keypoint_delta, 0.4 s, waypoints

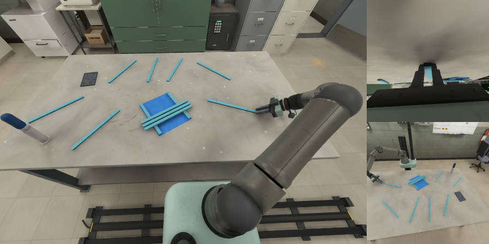R 442 655 540, -70 68 24, -32 0 -95, 16. Base. Camera 671, 0 82 57, 100 0 0

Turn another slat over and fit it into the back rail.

R491474501492497487505500518
